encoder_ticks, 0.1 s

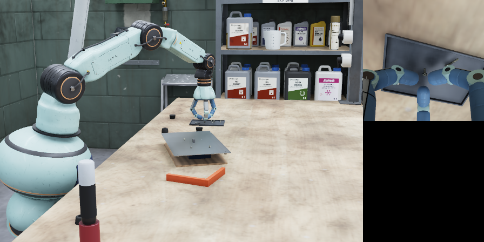R joints -52 53 57 -10 63 70, 378 522 778, 0 -1 -100, 97 -22 1, 16, tips 0 -16 132, 13 8 133, -14 8 133. Torso joints 155. Base. Camera 687 -1643 1244, -18 96 -21, 98 18 -1
1451,2652,2701,1934,2768,2842,16,0,-16,132,13,8,133,-14,8,133,155,0,0,2048

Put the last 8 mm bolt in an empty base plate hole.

1453,2663,2705,1932,2745,2838,16,0,-16,133,13,8,133,-13,8,133,155,0,0,2048
